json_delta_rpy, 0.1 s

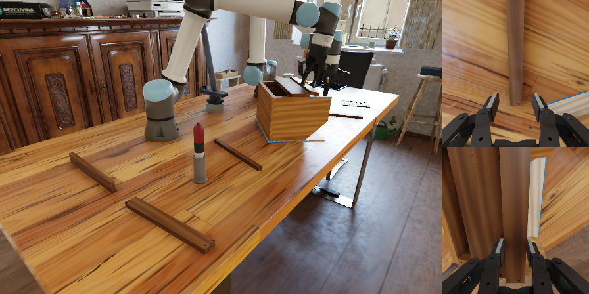R 512 8 228, -12 -12 -99, 71 68 -17, 36. L 475 324 118, 0 0 -100, 37 -93 0, 55. Camera 989 -1130 489, -58 69 -43, 76 64 1

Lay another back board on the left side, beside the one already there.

{"right": {"position": {"x": -0.4, "y": -0.2, "z": -1.4}, "grip": 0.30}}
